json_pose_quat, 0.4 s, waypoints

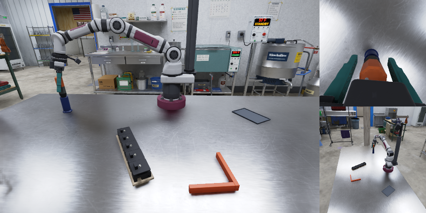R 128 -586 897, 12 -21 -97, -86 -50 0, 58. Camera 896 -5 1137, -91 -7 -40, -7 100 -1
{"arm": {"position": [0.128, -0.586, 0.897], "rotation": [0.061, 0.861, -0.495, 0.102], "gripper": 0.058}}

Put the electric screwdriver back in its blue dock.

{"arm": {"position": [0.128, -0.584, 0.943]}}
